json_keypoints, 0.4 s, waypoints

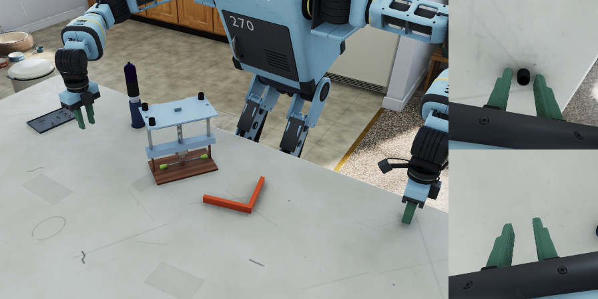R 601 -280 61, 0 0 -100, -100 -8 0, 27. L 298 636 19, 0 0 -100, -98 -20 0, 30. Base. Camera 1160 797 762, -61 -54 -58, -66 75 -1
{"right": {"points": [601.3, -280.1, 181.1, 624.2, -277.9, 61.1, 577.6, -281.7, 61.2]}, "left": {"points": [297.6, 636.7, 138.6, 273.0, 631.1, 18.6, 322.3, 641.0, 18.6]}, "base": [0.0, 0.0, 0.000]}

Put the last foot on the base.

{"right": {"points": [601.2, -280.2, 181.2, 624.1, -278.0, 61.1, 577.5, -281.8, 61.3]}, "left": {"points": [297.6, 636.3, 135.3, 273.2, 630.8, 15.3, 322.5, 640.6, 15.4]}, "base": [0.0, 0.2, 0.000]}
